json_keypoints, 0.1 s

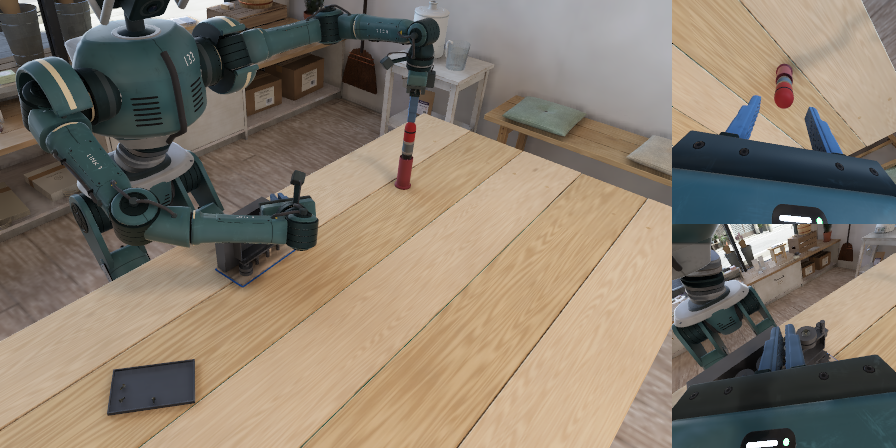R 371 80 158, -83 48 -28, 50 87 0, 6. L 404 543 231, 0 -1 -100, -54 84 -1, 60. Base. Camera 1121 -616 850, -51 62 -60, 75 66 4
{"right": {"points": [470.5, 22.4, 190.9, 364.1, 68.7, 157.7, 377.2, 91.3, 157.6]}, "left": {"points": [404.1, 544.4, 350.9, 382.4, 576.9, 230.6, 425.7, 509.6, 231.2]}, "base": [0.0, 0.0, 0.000]}

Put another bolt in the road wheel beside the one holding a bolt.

{"right": {"points": [471.2, 21.6, 187.9, 366.3, 70.6, 154.7, 376.3, 87.9, 154.6]}, "base": [-0.1, 0.2, 0.000]}
